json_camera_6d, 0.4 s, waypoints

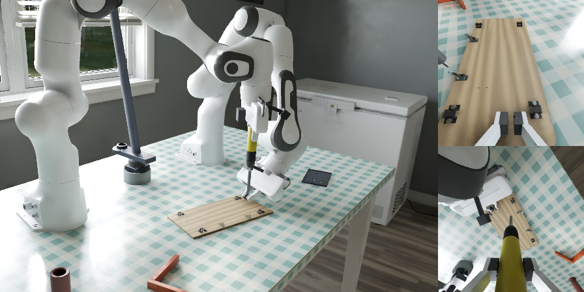R 103 -33 1296, -4 95 32, 15 32 -94, 29. L 98 170 1444, -68 70 -23, -56 -28 78, 7. Camera 635, 5 -95 -31
{"right": {"position": [0.103, -0.033, 1.296], "rotation": [0.988, -0.005, 0.152, 0.146, 0.320, -0.936], "gripper": 0.029}, "left": {"position": [0.098, 0.170, 1.444], "rotation": [-0.480, -0.655, -0.584, -0.560, -0.284, 0.779], "gripper": 0.007}}

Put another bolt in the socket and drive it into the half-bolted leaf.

{"right": {"position": [0.100, -0.006, 1.282], "rotation": [0.910, -0.096, 0.404, 0.413, 0.305, -0.858], "gripper": 0.000}, "left": {"position": [0.097, 0.170, 1.444], "rotation": [-0.481, -0.654, -0.583, -0.559, -0.283, 0.779], "gripper": 0.008}}
